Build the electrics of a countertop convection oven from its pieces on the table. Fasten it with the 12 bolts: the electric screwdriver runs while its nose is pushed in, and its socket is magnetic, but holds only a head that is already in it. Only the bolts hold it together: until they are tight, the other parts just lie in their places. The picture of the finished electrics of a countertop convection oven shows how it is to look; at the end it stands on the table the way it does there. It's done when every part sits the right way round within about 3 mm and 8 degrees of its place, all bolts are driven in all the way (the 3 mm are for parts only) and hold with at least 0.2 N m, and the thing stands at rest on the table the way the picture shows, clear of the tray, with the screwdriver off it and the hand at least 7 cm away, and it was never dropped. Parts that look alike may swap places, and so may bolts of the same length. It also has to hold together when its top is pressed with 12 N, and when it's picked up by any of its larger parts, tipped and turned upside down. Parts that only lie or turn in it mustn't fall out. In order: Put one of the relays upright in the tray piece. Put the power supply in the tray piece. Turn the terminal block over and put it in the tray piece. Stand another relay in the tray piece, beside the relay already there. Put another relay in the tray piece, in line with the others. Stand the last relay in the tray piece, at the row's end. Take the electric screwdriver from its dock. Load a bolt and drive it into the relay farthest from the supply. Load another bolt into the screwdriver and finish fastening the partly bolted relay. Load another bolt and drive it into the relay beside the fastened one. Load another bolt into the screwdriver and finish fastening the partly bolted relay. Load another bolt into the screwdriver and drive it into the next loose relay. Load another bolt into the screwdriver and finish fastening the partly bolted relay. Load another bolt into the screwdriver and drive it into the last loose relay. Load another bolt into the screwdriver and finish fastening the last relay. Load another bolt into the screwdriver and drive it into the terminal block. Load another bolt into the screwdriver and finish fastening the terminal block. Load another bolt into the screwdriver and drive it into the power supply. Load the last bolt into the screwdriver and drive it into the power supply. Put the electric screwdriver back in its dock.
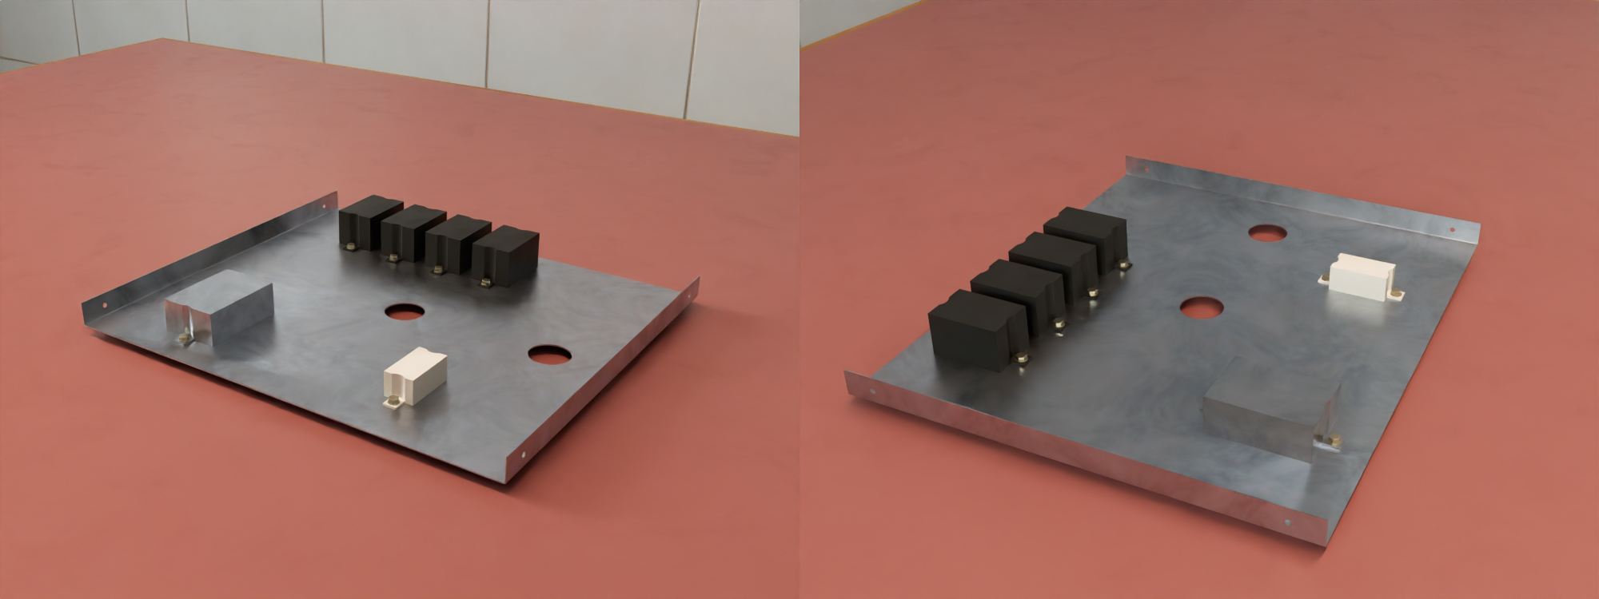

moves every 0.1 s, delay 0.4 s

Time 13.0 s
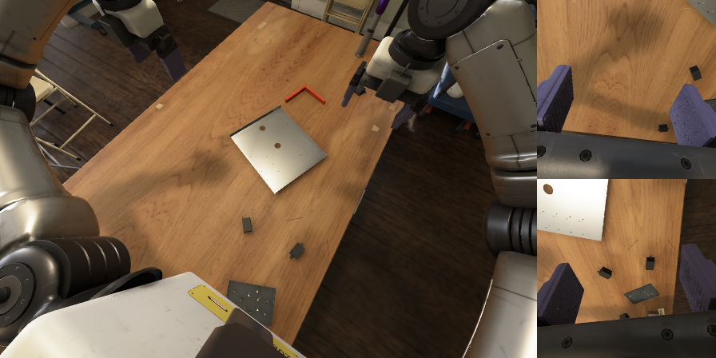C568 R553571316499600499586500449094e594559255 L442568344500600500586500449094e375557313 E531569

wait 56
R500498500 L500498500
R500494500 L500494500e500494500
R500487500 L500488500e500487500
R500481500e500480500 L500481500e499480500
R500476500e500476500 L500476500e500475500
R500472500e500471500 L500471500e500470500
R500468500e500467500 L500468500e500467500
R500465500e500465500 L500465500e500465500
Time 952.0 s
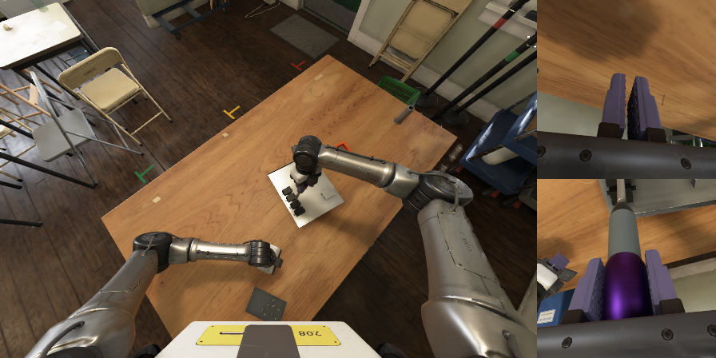C569 R535662306511596475588502547036e601607278 L510707231532593484537503593007e415651237 E500569

L498501452505497514500e520505429
L497503456505497513500e518499435
L497506464505498510500e515496446
L499508473504499508500e513494459
R500499501 L500508485e510495473
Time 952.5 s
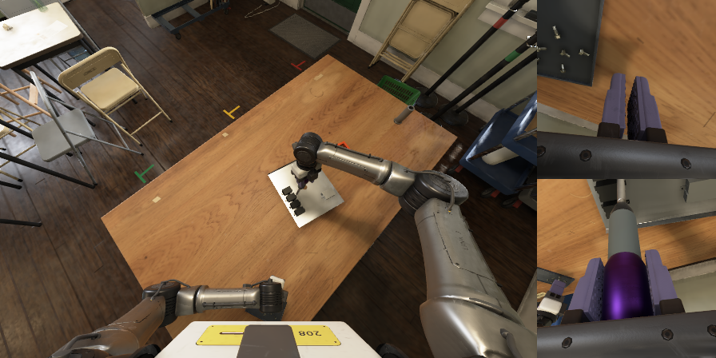C569 R536665310511596476588502547036e600608279 L509707206510599495530501595007e424659200 E500569

L501508494501500502500e506497483
L500506499
hold
hold
hold
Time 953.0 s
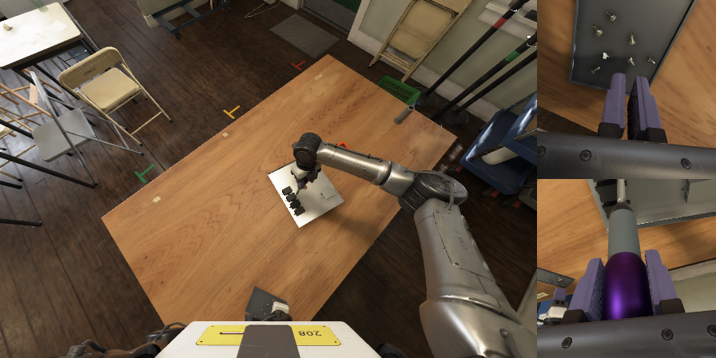C569 R536665310511596476588502547036e600608279 L508711192496600501527500596007e430657180 E500569

hold
hold
hold
hold
hold
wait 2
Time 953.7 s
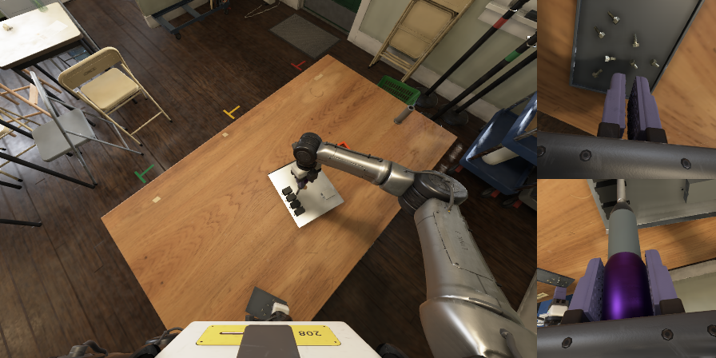C569 R536665310511596476588502547036e600608279 L508712191495600502527500596007e430656180 E500569

hold
hold
hold
hold
hold
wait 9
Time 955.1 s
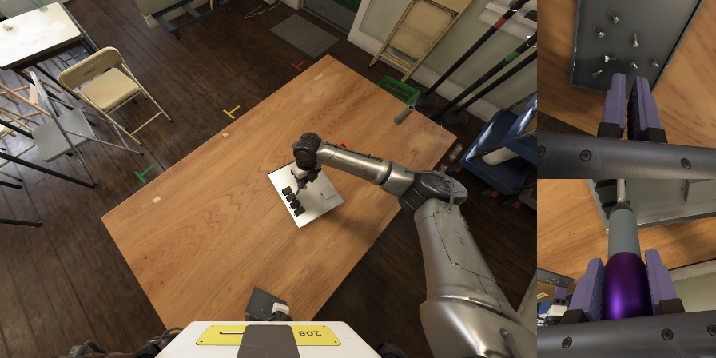C569 R536665310511596476588502547036e600608279 L508712191495600502527500596007e430656180 E500569

hold
hold
hold
hold
hold
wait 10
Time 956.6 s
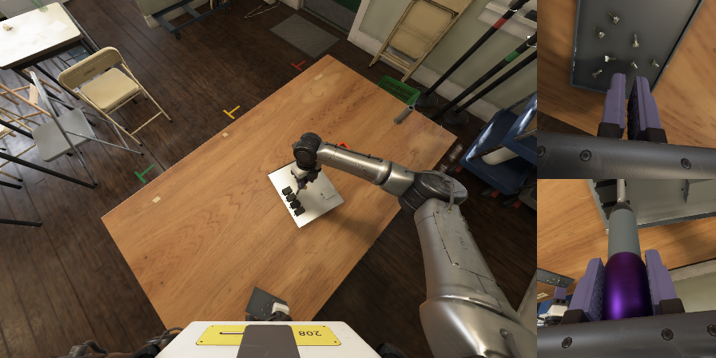C569 R536665310511596476588502547036e600608279 L508712191495600502527500596007e430656180 E500569

hold
hold
hold
hold
hold
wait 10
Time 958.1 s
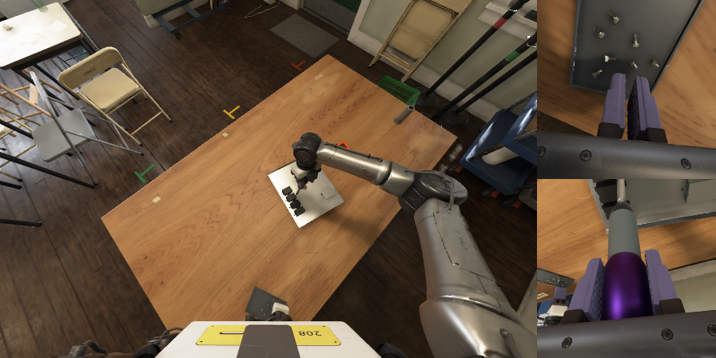C569 R536665310511596476588502547036e600608279 L508712191495600502527500596007e430656180 E500569

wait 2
L500501501500500502500e505499495
L499503501502500507500e513497488
R500500501 L499505500503500512500e521496481
R500502501 L498506500504500515500e527494477
R501503502 L497506501505500516500e529493478
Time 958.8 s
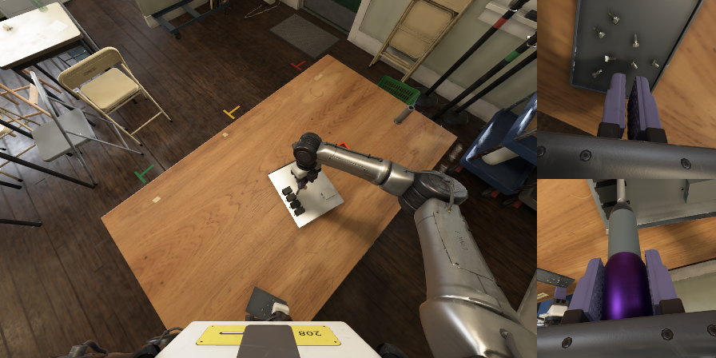C569 R536665310511596476588502547036e600608279 L508712192493600502527500596007e430656179 E500569

R501504502 L497505501505500515500e527493482
R501505501 L499503501503500511500
R500506500 L500501501e511498494
R499506500
R499506500 L499501500e502497494
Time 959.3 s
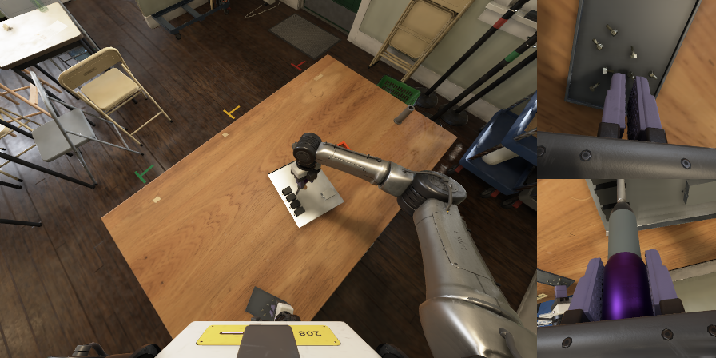C569 R536667310511596476588502547036e599608279 L507715192470595509527500596007e443654169 E500569

R499505500 L499503499
R499504501 L500505499
R499503501 L500505500
R499502501 L499504501
R500501500 L500504500
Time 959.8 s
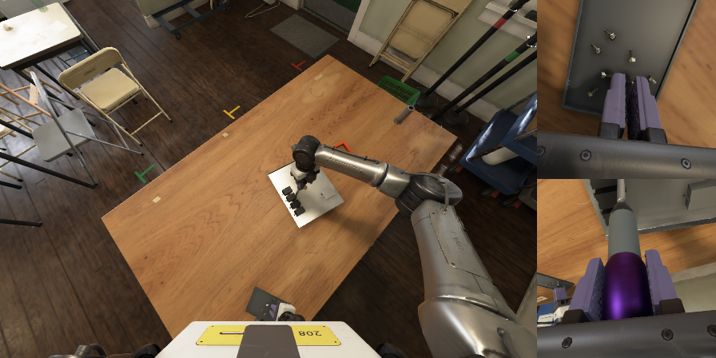C569 R536670310511596476588502547036e599610278 L506716192466594509527500596007e446652166 E500569

R500501500 L500504500
L500503500
L500502501
L500502500
L500501500
